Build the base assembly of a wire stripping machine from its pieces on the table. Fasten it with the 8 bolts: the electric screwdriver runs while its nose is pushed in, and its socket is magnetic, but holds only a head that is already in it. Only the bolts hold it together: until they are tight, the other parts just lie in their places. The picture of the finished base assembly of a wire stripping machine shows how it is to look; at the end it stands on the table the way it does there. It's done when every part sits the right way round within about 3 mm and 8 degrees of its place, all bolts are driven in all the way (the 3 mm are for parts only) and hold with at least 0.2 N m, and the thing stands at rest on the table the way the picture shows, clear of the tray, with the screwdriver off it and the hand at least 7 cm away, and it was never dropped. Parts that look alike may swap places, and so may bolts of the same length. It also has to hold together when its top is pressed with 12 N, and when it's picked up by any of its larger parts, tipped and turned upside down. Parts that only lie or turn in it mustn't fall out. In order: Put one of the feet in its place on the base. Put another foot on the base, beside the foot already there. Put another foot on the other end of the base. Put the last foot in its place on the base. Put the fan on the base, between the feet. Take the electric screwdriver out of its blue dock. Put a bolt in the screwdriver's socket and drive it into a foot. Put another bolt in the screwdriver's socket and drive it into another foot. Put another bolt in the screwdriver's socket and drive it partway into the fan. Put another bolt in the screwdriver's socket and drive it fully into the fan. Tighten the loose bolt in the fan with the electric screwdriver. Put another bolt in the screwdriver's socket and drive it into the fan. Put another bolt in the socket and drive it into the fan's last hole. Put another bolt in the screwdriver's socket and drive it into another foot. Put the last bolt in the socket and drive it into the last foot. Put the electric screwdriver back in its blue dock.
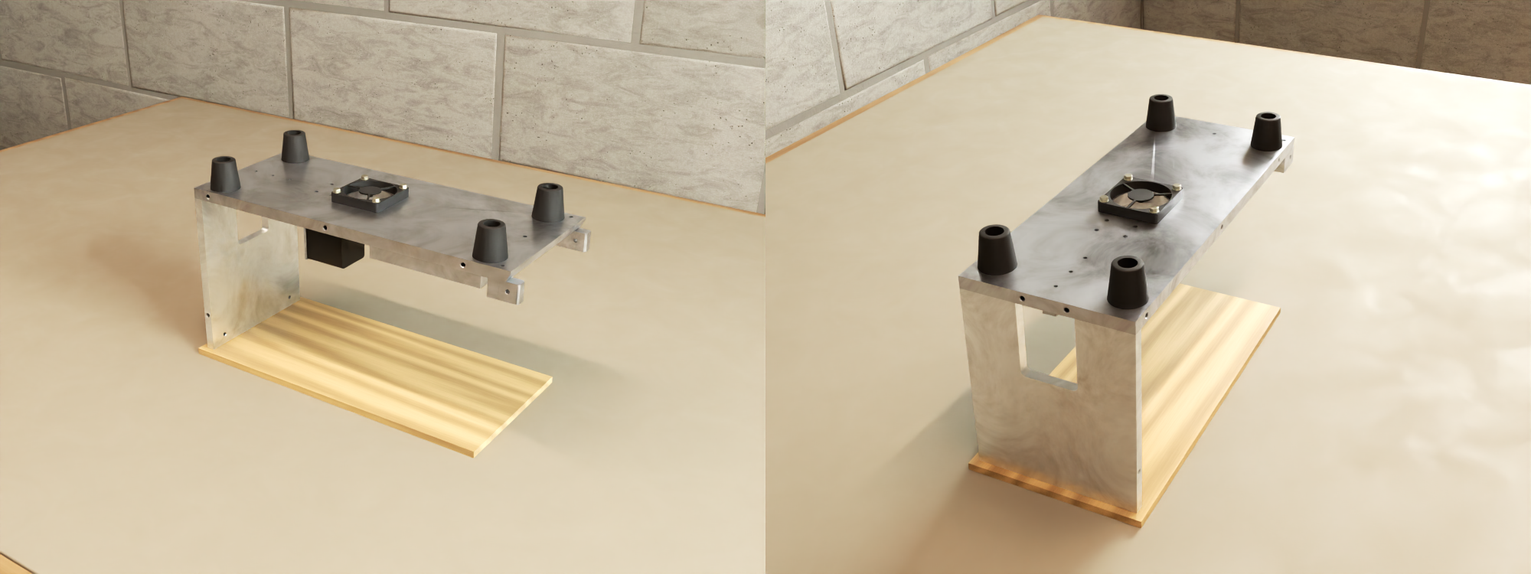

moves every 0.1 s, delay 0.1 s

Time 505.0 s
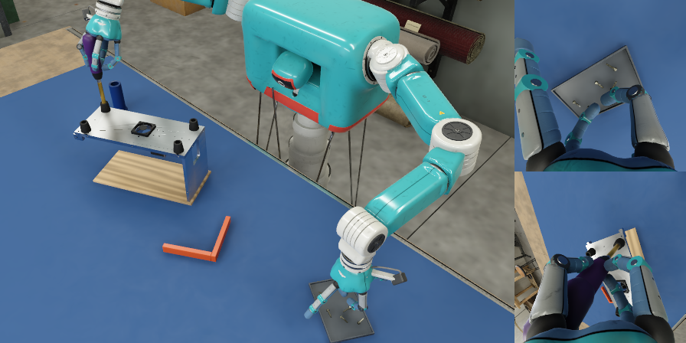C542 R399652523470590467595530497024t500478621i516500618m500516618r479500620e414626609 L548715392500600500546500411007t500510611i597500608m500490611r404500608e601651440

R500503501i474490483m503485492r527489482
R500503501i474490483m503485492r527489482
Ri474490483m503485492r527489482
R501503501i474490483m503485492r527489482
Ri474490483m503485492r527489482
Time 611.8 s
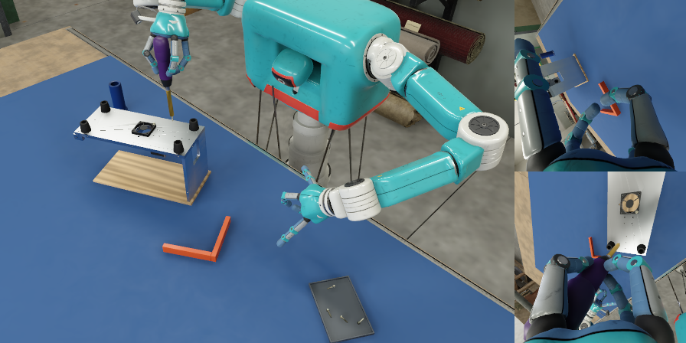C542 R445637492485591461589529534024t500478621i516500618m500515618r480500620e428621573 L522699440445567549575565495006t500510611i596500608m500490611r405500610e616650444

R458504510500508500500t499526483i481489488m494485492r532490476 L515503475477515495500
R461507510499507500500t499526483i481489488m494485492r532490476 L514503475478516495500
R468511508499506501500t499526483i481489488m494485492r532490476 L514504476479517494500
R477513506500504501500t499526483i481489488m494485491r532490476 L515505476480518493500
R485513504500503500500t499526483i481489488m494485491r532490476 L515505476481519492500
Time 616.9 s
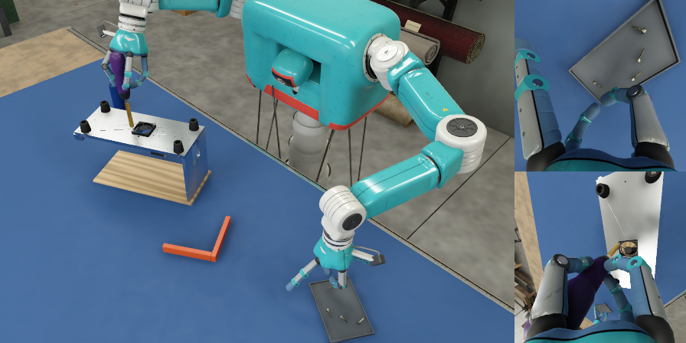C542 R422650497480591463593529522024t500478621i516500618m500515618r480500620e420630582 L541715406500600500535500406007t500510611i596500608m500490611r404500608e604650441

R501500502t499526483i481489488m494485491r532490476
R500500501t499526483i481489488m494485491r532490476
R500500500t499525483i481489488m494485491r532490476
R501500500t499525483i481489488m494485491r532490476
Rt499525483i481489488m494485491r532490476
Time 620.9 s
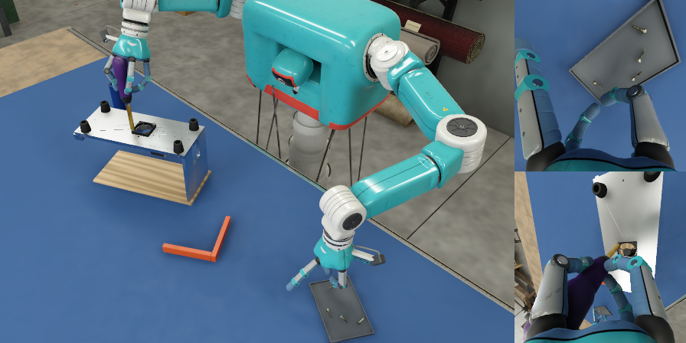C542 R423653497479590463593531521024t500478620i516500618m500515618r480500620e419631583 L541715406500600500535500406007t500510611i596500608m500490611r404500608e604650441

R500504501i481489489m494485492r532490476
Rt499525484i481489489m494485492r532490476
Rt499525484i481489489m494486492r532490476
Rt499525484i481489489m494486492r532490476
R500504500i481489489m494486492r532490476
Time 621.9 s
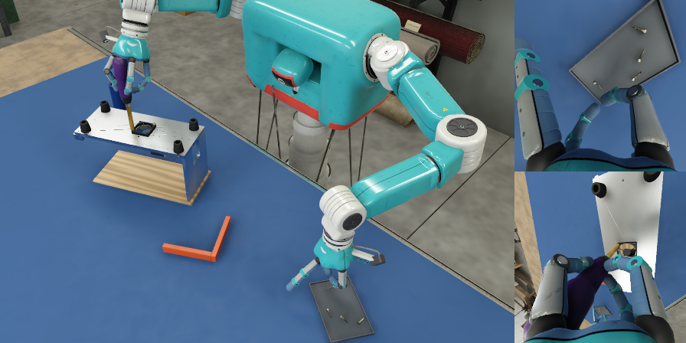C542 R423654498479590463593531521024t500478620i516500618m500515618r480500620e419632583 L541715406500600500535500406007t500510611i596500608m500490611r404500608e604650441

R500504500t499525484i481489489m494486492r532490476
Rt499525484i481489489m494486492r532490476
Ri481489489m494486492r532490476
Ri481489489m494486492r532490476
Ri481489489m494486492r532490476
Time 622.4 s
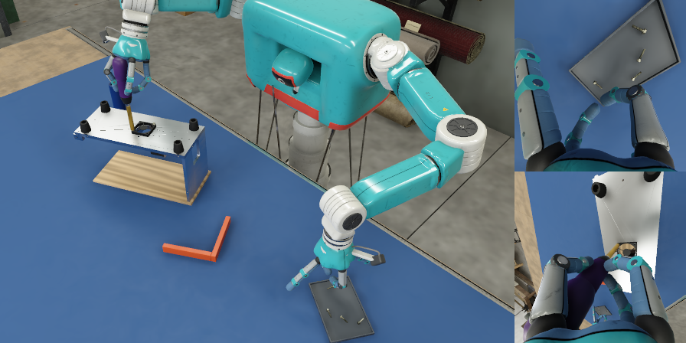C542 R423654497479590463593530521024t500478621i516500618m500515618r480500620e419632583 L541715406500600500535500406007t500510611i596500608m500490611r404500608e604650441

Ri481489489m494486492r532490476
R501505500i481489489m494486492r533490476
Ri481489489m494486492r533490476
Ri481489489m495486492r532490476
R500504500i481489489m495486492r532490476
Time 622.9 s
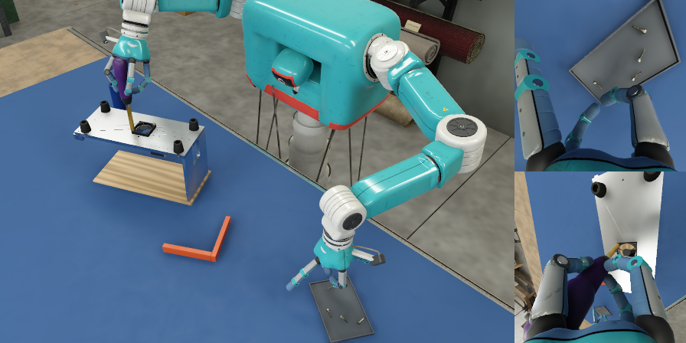C542 R423654497479590463593531521024t500478621i516500618m500515618r480500620e419632583 L541715406500600500535500406007t500510611i596500608m500490611r404500608e604650441

Ri481489489m495486492r532490476
Rt499525483i481489489m495486492r533490476
Rt499525483i481489489m495486492r533490476
Rt499525484i481489489m495486492r533490476
R500505501t499525484i481489489m495486492r532490476
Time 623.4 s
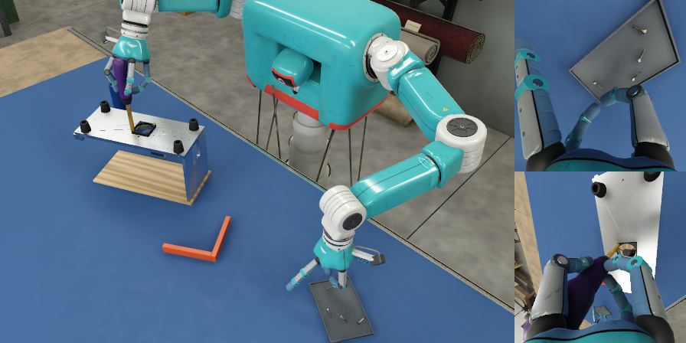C542 R423654497479590463593530521024t500478620i516500618m500515618r480500620e419632583 L541715406500600500535500406007t500510611i596500608m500490611r404500608e604650441

Rt499525484i481489489m495486492r532491476
Rt499525484i481489489m495486492r533491476
Rt499525483i481489489m495486492r533491476
Rt499525483i481489489m495486492r533491476
Rt499525484i481489489m495486492r533491476
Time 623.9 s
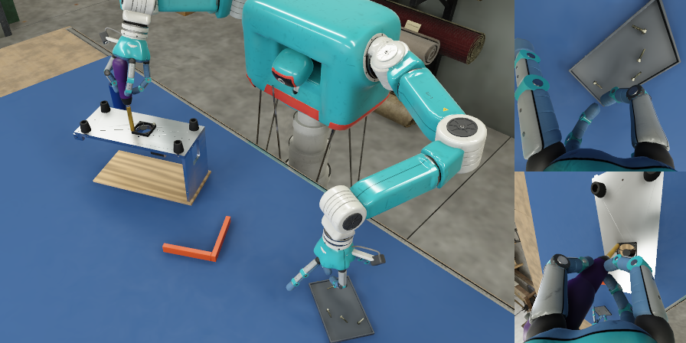C542 R423654498479590463593530521024t500478620i516500618m500515618r480500620e419632583 L541715406500600500535500406007t500510611i596500608m500490611r404500608e604650441

R501504500t499525484i481489489m495486492r533491476
R501505500t499525484i481489489m495486492r533491476
Rt499525484i481489489m494486493r530490479
Rt499524485i481489489m495486493r532490476
Rt499524485i481489489m495486493r532490476
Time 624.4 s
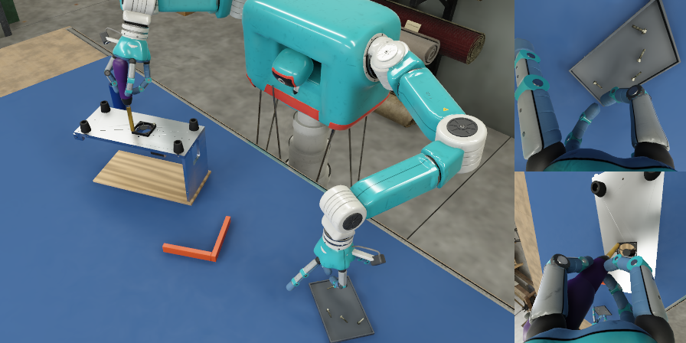C542 R423655497479590462593530522024t500478621i516500618m500515618r480500620e419632583 L541715406500600500535500406007t500510611i596500608m500490611r404500608e604650441

Rt499525484i481489489m495486493r532490476
Ri481489489m495487493r532490476
Rt499525484i481489489m495487492r532490476
Rt499525484i481489489m495487492r532490476
Rt499525484i481489489m495487493r532490476
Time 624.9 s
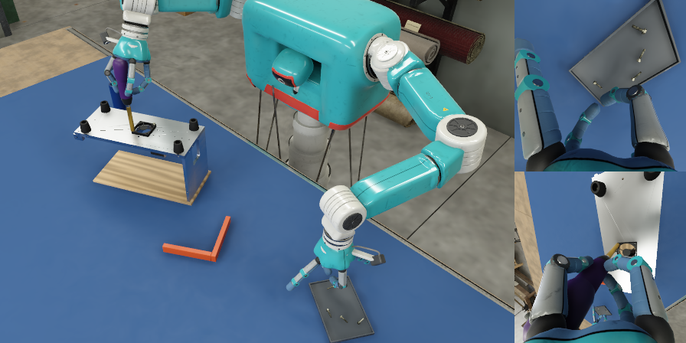C542 R423655497479590463593530521024t500478621i516500618m500515618r480500620e419632583 L541715406500600500535500406007t500510611i596500608m500490611r404500608e604650441

Rt499525484i481489489m495487493r532490476
Rt499525484i481489489m495487493r532490476
Rt499525484i481489489m495487493r532490476
Rt499525484i481489489m495487493r532490476
Rt499525484i481489489m495487493r532490476
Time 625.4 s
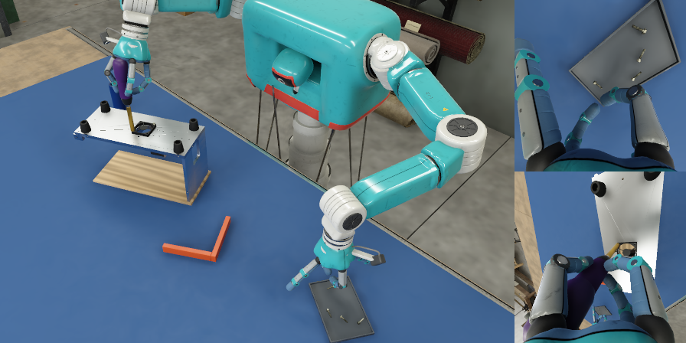C542 R423655497479590463593530521024t500478621i516500618m500515618r480500620e419632583 L541715406500600500535500406007t500510611i596500608m500490611r404500608e604650441

Rt499525484i481489489m495487493r532490476
Rt499525484i481489489m495487493r532490476
Rt499525484i481489489m495487493r532490476
Rt499525484i481489489m495487493r532490476
Rt499525484i481489489m495487493r532490476
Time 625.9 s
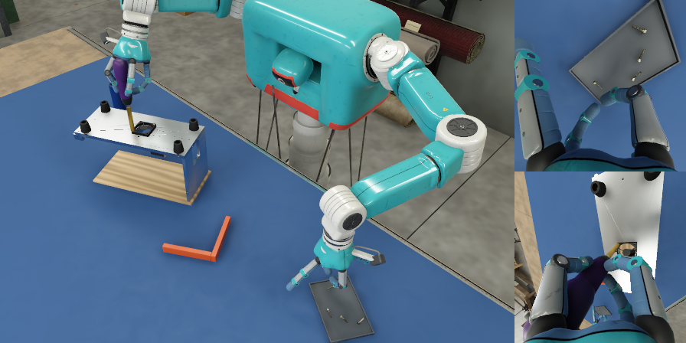C542 R423655497479590463593530521024t500478621i516500618m500515618r480500620e419632583 L541715406500600500535500406007t500510611i596500608m500490611r404500608e604650441

R500504501t499525484i481489489m495487493r532490476
R499503501t499525484i481489489m495487493r532490476
R499501500t499525484i481489489m495487493r532490476
R499498500t499525484i481489489m495487493r532490476
R501493501t499525484i481489489m495487493r532490476
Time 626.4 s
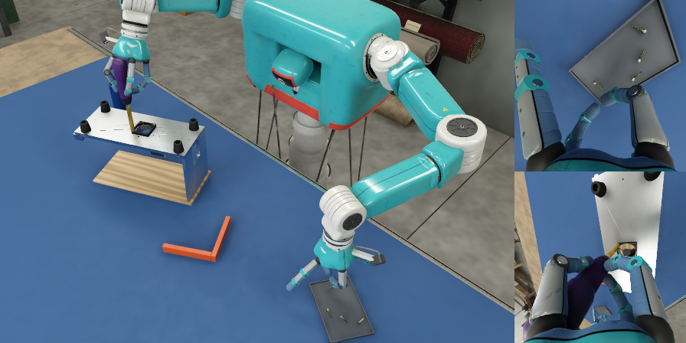C542 R423654497480591463593530522024t500478621i516500618m500515618r480500620e419632583 L541715406500600500535500406007t500510611i596500608m500490611r404500608e604650441

R503488503t499525484i481489489m495487493r532490476
R509483505500499500500i481489488m495487492r532490476
R516479509500498500500t499525483i481489488m495487492r532490476
R518486511500498500500t499525483i481489488m495487492r532490476
R518492510500497500500t499525483i481489488m495487493r532490476
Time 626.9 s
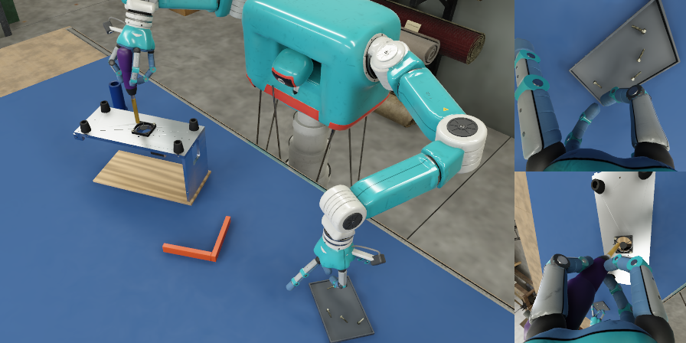C542 R428647500481591463593529524024t500478621i516500618m500515618r480500620e420628584 L541715406500600500535500406007t500510611i596500608m500490611r404500608e604649441

R517497509500497500500t499525483i481489488m495487493r532490476
R516501509500498500500t499525483i481489488m495487493r532490476
R511504507t499525483i481489488m495487493r532490476
R505503504t499525483i481489488m495487493r532490476
R502501501t499525483i481489488m495487493r532490476
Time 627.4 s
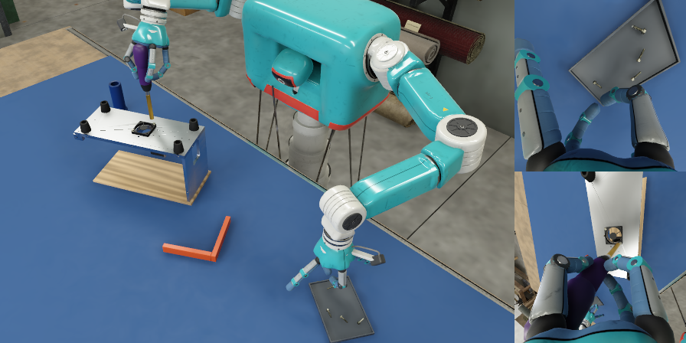C542 R435649504482591462592529527024t500478621i516500618m500515618r480500620e419629585 L541715406500600500535500406007t500510611i596500608m500490611r404500608e604649441

R501499501t499525483i481489488m495487493r532490476
Rt499525483i481489488m495487493r532490476
Rt499525483i481489488m495487493r532490476
Rt499525483i481489488m495487493r532490476
Rt499525483i481489488m495487493r532490476
Rt499525483i481489488m495487493r532490476
Rt499525483i481489488m495487493r532490476
Rt499525483i481489488m495487493r532490476
Rt499525483i481489488m495487493r532490476
Rt499525483i481489488m495487493r532490476
Rt499525483i481489488m495487493r532490476
Rt499525483i481489488m495487493r532490476
Rt499525483i481489488m495487493r532490476
Rt499525483i481489488m495487493r532490476
Rt499525483i481489488m495487493r532490476
Rt499525483i480489488m495487493r532490476
Rt499525483i480489488m495487493r532490476
R501498501t499525483i480489488m495487493r532490476
Rt499525483i480489488m495487493r532490476
R502499501t499525483i480489488m495487493r532490476
R503500501t499525483i480489488m495487493r532490476
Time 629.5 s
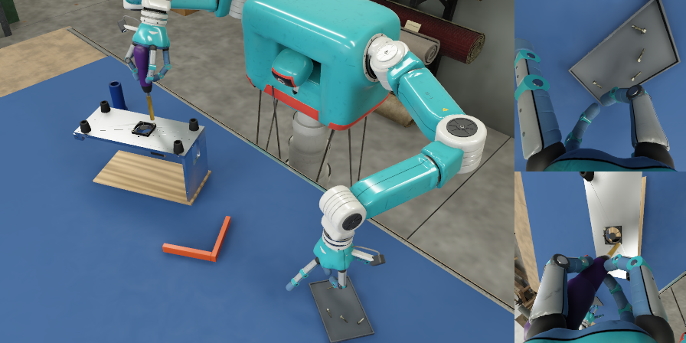C542 R435650504482591462592529527024t500478621i516500618m500515618r480500620e419629585 L541715406500600500535500406007t500510611i596500608m500490611r404500608e604650441

R502501501t499525483i480489488m495487493r532490476
R501502501t499525483i480489488m495487493r532490476
R501502501t499525483i480489488m495487493r532490476
R501501501t499525483i480489488m495487493r532490476
R501501501t499525483i480489488m495487493r532490476
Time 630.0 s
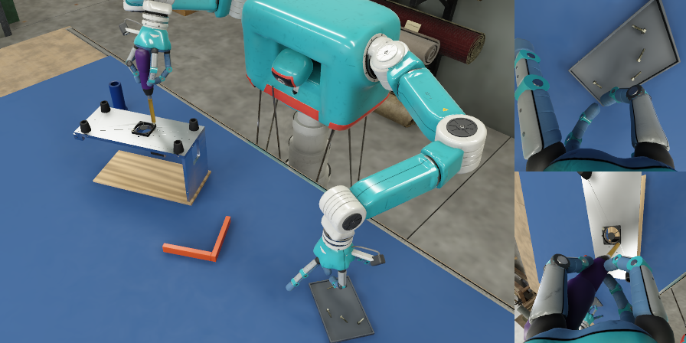C542 R435652504482591462592529527024t500478621i516500618m500515618r480500620e419630585 L541715406500600500535500406007t500510611i596500608m500490611r404500608e604650441

R501501501t499525483i480489488m495487493r532490476
R500501501t499525483i480489488m495487493r532490476
R500498501t499525483i480489488m495487493r532490476
Rt499525483i480489488m495487493r532490476
Rt499525483i480489488m495487493r532490476
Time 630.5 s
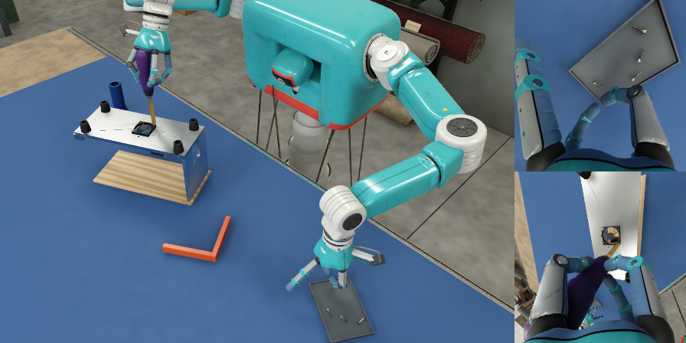C542 R435652504482591462592529527024t500478621i516500618m500515618r480500620e418631585 L541715406500600500535500406007t500510611i596500608m500490611r404500608e604650441

Rt499525483i480489488m495487493r532490476
Rt499525483i480489488m495487493r532490476
Ri480489488m495487493r532490476
Ri480489488m495487493r532490476
Ri480489488m495487493r532490476
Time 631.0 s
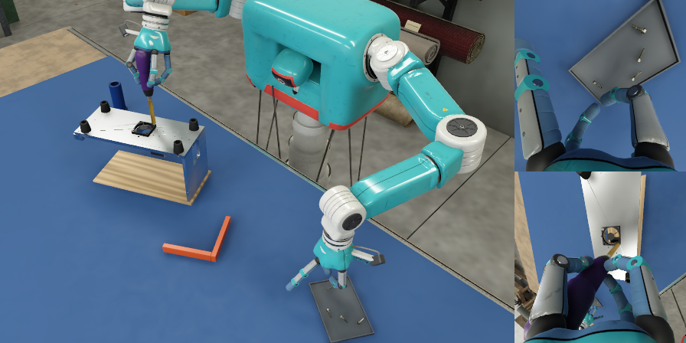C542 R435652504482591462592529527024t500478621i516500618m500515618r480500620e418631585 L541715406500600500535500406007t500510611i596500608m500490611r404500608e604650441

R501500501i480489488m495487493r532490476
R501503501i480489488m495487493r532490476
R501505501t499525483i480489488m495487493r532490476
Ri480489488m495487493r532490476
R500504501i480489488m495487493r532490476
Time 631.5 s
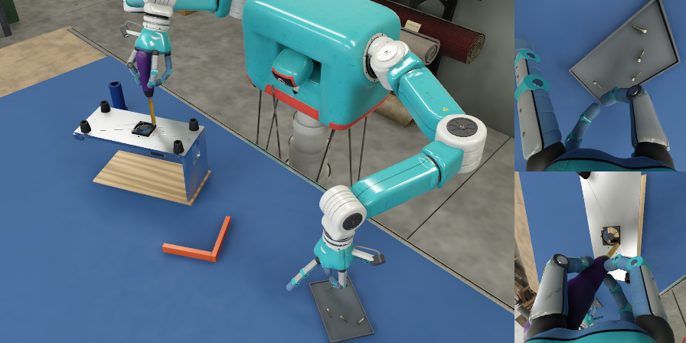C542 R435653504481591462592530527024t500478621i516500618m500515618r480500620e418631586 L541715406500600500535500406007t500510611i596500608m500490611r404500608e604650441

Ri480489488m495487493r532490476
Ri480489488m495487493r532490476
R500503501i480489488m495487494r532490477
R500504501i480489488m495487494r532490477
R500504501i480489488m495487494r532490477
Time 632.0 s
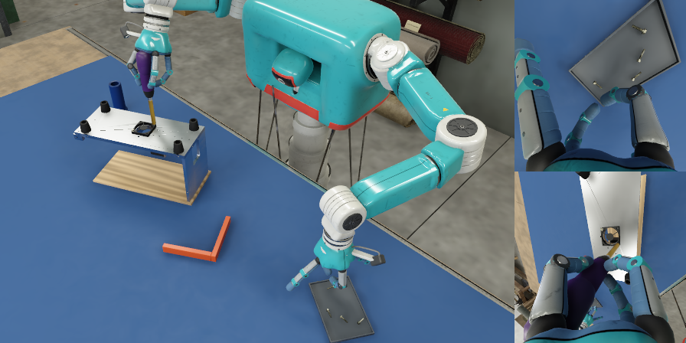C542 R435653504482591462592530527024t500478621i516500618m500515618r480500620e418632586 L541715406500600500535500406007t500510611i596500608m500490611r404500608e604650441

R501504501i480489488m495487493r532490476
Ri480489488m495487493r532490476
R501504501i480489488m495487493r532490476
R501504500i480489488m495487494r532490477
R501504499i480489488m495487494r532490477
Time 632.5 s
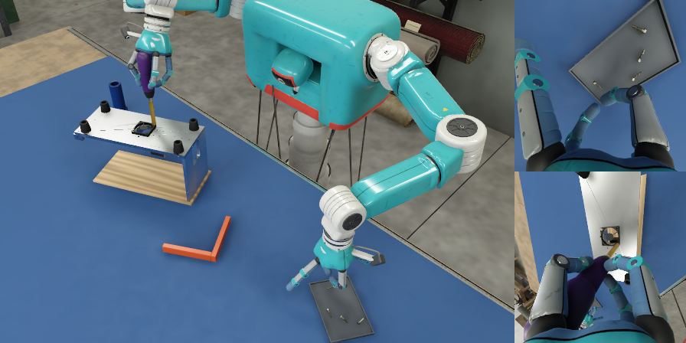C542 R435654504481590462592530526024t500478621i516500618m500515618r480500620e418632586 L541715406500600500535500406007t500510611i596500608m500490611r404500608e604650441

R500504499i480489488m495487494r532490477
Ri480489488m495487493r532490476
R500505500i480489488m495487494r532490477
Ri480489488m495487494r532490477
R500504501i480489488m495487494r532490477
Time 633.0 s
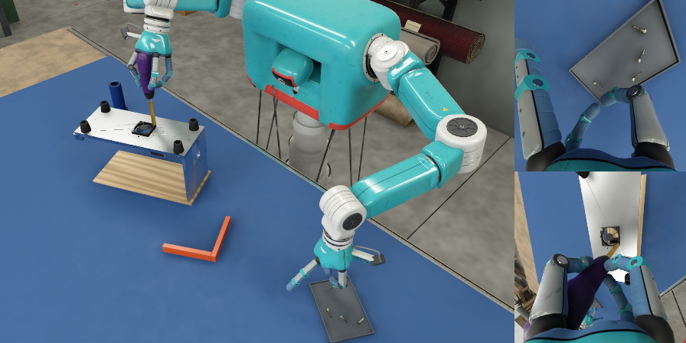C542 R435654504481591462592530527024t500478621i516500618m500515618r480500620e418632586 L541715406500600500535500406007t500510611i596500608m500490611r404500608e604650441

Ri480489488m495487494r532490477
Ri480489488m495487494r532490477
R500505500i480489488m495487494r532490477
Ri480489488m495487494r532490477
Ri480489488m495487494r532490477
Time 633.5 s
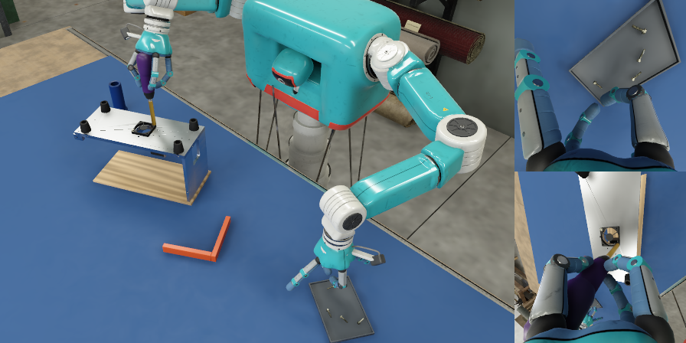C542 R435654504481591462592530527024t500478621i516500618m500515618r480500620e418632586 L541715406500600500535500406007t500510611i596500608m500490611r404500608e604650441

Ri480489488m495487494r532490477
Ri480489488m495487494r532490477
R500505501t499526482i480489488m495487494r532490476
Ri480489488m495487494r530490479
Rt499525484i480489488m495488494r532490477
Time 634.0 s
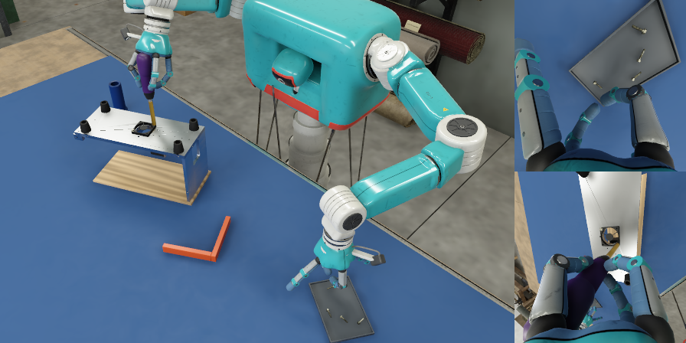C542 R435654504482590462592530527024t500478621i516500618m500515618r480500620e418632586 L541715406500600500535500406007t500510611i596500608m500490611r404500608e604650441

R500505500501500500500i480489488m495488494r532490477
Ri480489488m495488493r532490476
Rt499526483i480489488m495488494r532490477
Ri480489488m495488494r532490477
Rt499525483i480489488m495488494r532490477
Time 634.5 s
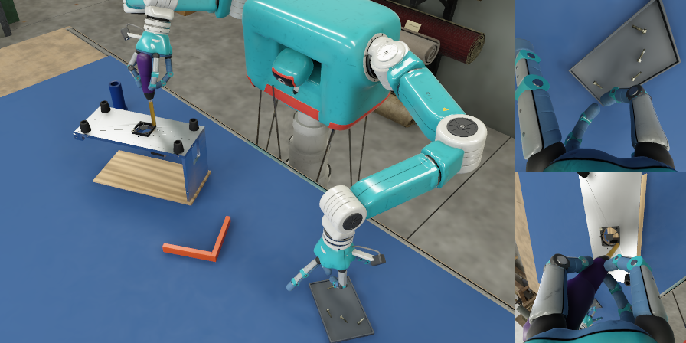C542 R435655504481590462591530527024t500478621i516500618m500515618r480500620e418632586 L541715406500600500535500406007t500510611i596500608m500490611r404500608e604650441

Ri480489488m495488494r532490477
Ri480489488m495488494r532490477
Rt499526483i480489488m495488494r532490477
Ri480489488m495488494r532490477
Ri480489488m495488494r532490477
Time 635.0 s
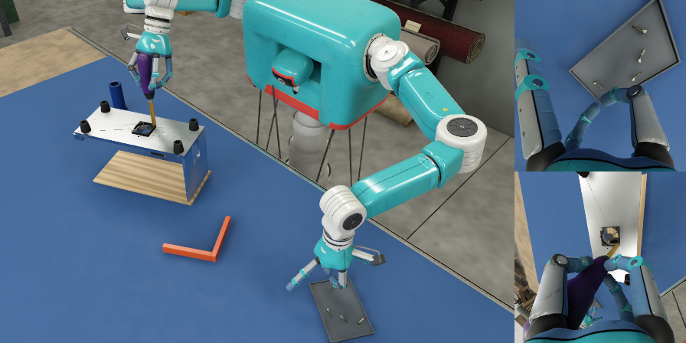C542 R435655504481590462591530527024t500478621i516500618m500515618r480500620e418632586 L541715406500600500535500406007t500510611i596500608m500490611r404500608e604650441

Ri480489488m495488494r532490477
Ri480489488m495488494r532490477
Ri480489488m495488494r532490477
Ri480489488m495488494r532490477
Ri480489488m495488494r532490477
Ri480489488m495488494r532490477
Ri480489488m495488494r532490477
Ri480489488m495488494r532490477
Ri480489488m495488494r532490477
Ri480489488m495488494r532490477
Ri480489488m495488494r531490477
Ri480489488m495488494r531490477
Ri480489488m495488494r531490477
Ri480489488m495488494r531490477
Ri480489488m495488494r531490477
Ri480489488m496488494r531490477
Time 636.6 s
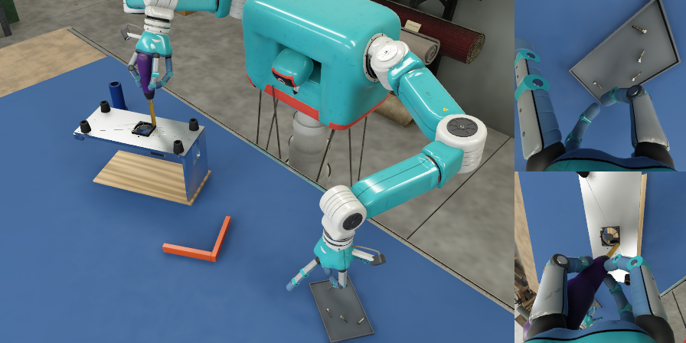C542 R435655504481590462591530527024t500478621i516500618m500515618r480500620e418632586 L541715406500600500535500406007t500510611i596500608m500490611r404500608e604650441

Ri480489488m496488494r531490477
Ri480489488m496488494r531490477
Ri480489488m496488494r531490477
Ri480489488m496488494r531490477
Ri480489488m496488494r531490477
Ri480489488m496488494r531490477
Ri480489488m496488494r531490477
Ri480489488m496488494r531490477
Ri480489488m496488494r531490477
Ri480489488m496488494r531490477
Ri480489488m496488494r531490477
Ri480489488m496488494r531490477
Ri480489488m496488494r531490477
Ri480489488m496488494r531490477
Ri480489488m496488494r531490477
Ri480489488m496488494r531490477
Ri480489488m496488494r531490477
Ri480489488m496488494r531490477
Ri480489488m496488494r531490477
Ri480489488m496488494r531490477
Ri480489488m496488494r531490477
Ri480489488m496488494r531490477
Ri480489488m496488494r531490477
Ri480489488m496488494r531490477
Ri480489488m496488494r531490477
Ri480489488m496488494r531490477
Ri480489488m496488494r531490477
Ri480489488m496488494r531490477
Ri480489488m496488494r531490477
Ri480489488m496488494r531490477
Ri480489488m496488494r531490477
Ri480489488m496488494r531490477
Ri480489488m496488494r531490478
Ri480489488m496488494r531490478
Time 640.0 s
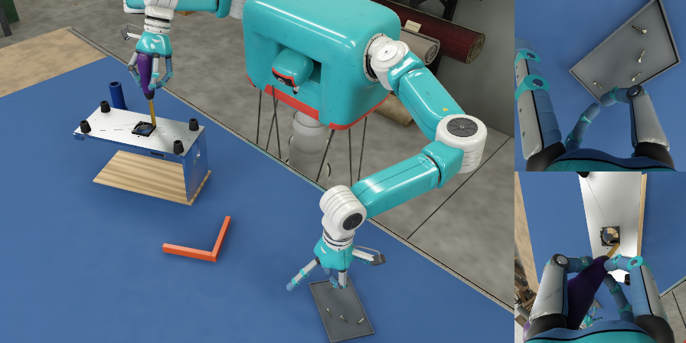C542 R435655504481590462591530527024t500478621i516500618m500515618r480500620e418632586 L541715406500600500535500406007t500510611i596500608m500490611r404500608e604650441

Ri480489488m496488494r531490478
Ri480489488m496488494r531490478
Ri480489488m496488494r531490478
Ri480489488m496488494r531490478
Ri480489488m496488494r531490478
Ri480489488m496488494r531490478
Ri480489488m496488494r531490478
Ri480489488m496488494r531490478
Ri480489488m496488494r531490478
Ri480489488m496488494r531490478
Ri480489488m496488494r531490478
Ri480489488m496488494r531490478
Ri480489488m496488494r531490478
Ri480489488m496488494r531490478
Ri480489488m496488494r531490478
Ri480489488m496488494r531490478
Ri480489488m496488494r531490478
Ri480489488m496488494r531490478
Ri480489488m496488494r531490478
Ri480489488m496488494r531490478
Ri480489488m496488494r531490478
Ri480489488m496488494r531490478
Ri480489488m496488494r531490478
Ri480489488m496488494r531490478
R500504501i480489488m496488494r531490478 L500500500
R500502501i480489488m496488494r531490478 L500501500
R500500500i480489488m496488494r531490478 L501505500
R499497500i480489488m496488494r531490478 L502509500
R501492500i480489488m496488494r531490478 L502511500
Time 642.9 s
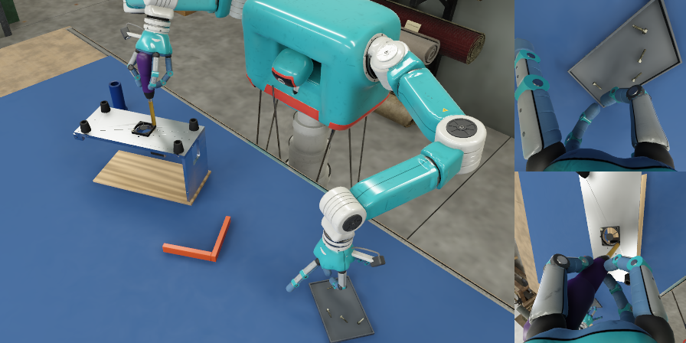C542 R435654504481591462591530527024t500478621i516500618m500515618r480500620e418631586 L541717406500600500535500406007t500510611i596500608m500490611r404500608e604651441

R504487499t500526482i480489488m496488494r531490478 L501512500
R512481496500498500500i480489488m496488494r531490478 L501511500
R523479493500496500500i480489488m496488494r531490478 L503510501
R532485489500494500500i480489488m496488494r531490478 L502509501
R539487486500491500500i480489488m496488494r531490478 L500507501
